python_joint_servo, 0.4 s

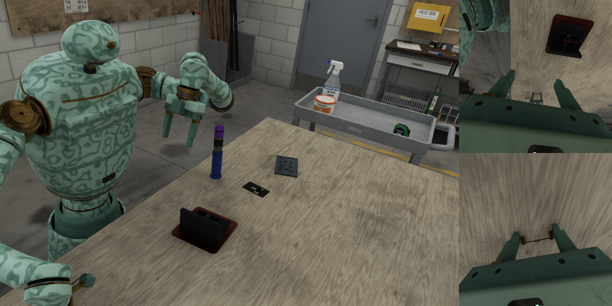R joints 62 54 -41 74 103 -119 -61, 558 -471 13, -1 -2 -100, 94 33 -2, 64. L joints 99 21 -52 107 147 -134 47, 452 30 290, 0 -34 -94, 100 1 0, 80. Torso joints 208. Base. Camera 1038 -677 784, -43 75 -50, 84 54 9
right.servo_j([1.088, 0.942, -0.710, 1.290, 1.798, -2.068, -1.064])
right.gripper.move(0.064)
left.servo_j([1.728, 0.366, -0.911, 1.876, 2.569, -2.336, 0.823])
left.gripper.move(0.080)
torso.move(0.208)
base.move(0.000, 0.000, 0.000)

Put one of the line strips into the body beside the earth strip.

right.servo_j([1.108, 0.960, -0.713, 1.315, 1.838, -2.104, -1.037])
right.gripper.move(0.060)
left.servo_j([1.733, 0.365, -0.916, 1.872, 2.573, -2.337, 0.825])
